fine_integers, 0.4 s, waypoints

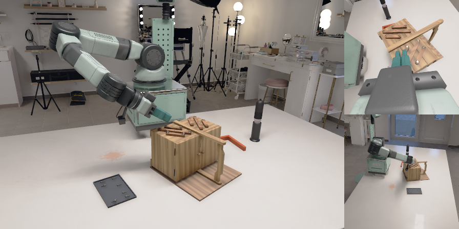R 347 -71 211, 3 84 -55, 100 -3 1, 6. Camera 1160 -375 549, -87 35 -35, 37 93 2
34732,-7119,21124,-16488,-16078,-8964,620

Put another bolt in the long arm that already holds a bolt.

34671,-10341,19782,-12744,-12604,-12099,19
